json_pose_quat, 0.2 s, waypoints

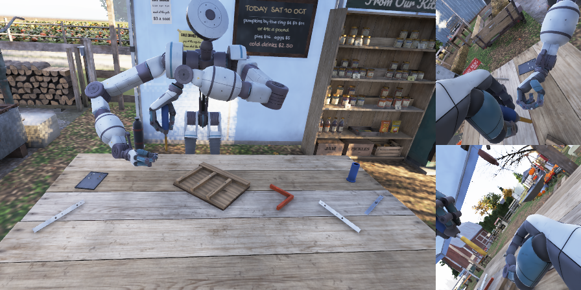R 604 -243 145, 12 99 1, 99 -12 8, 0, tips 24 50 133, 28 66 134, 9 55 82. L 612 -204 311, 11 14 -98, -22 97 11, 21, tips 21 -31 153, 33 -74 154, 9 -71 155. Base. Camera 1712 -74 750, -90 10 -43, 8 100 5
{"right": {"position": [0.604, -0.243, 0.145], "rotation": [0.450, -0.509, -0.486, -0.549], "gripper": 0.000, "thumb": [0.024, 0.050, 0.133], "index": [0.028, 0.066, 0.134], "middle": [0.009, 0.055, 0.082]}, "left": {"position": [0.612, -0.204, 0.311], "rotation": [0.063, -0.105, 0.990, 0.063], "gripper": 0.021, "thumb": [0.021, -0.031, 0.153], "index": [0.033, -0.074, 0.154], "middle": [0.009, -0.071, 0.155]}, "base": [0.000, 0.000, 0.000]}

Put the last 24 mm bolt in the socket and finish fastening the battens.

{"right": {"position": [0.603, -0.225, 0.142], "rotation": [0.489, -0.536, -0.427, -0.539], "thumb": [0.025, 0.052, 0.132], "index": [0.029, 0.065, 0.134], "middle": [0.009, 0.054, 0.083]}, "left": {"position": [0.612, -0.204, 0.312], "rotation": [0.062, -0.108, 0.990, 0.063], "gripper": 0.007, "thumb": [0.023, -0.060, 0.144], "index": [0.030, -0.059, 0.148], "middle": [0.009, -0.061, 0.150]}, "base": [0.001, 0.000, 0.000]}
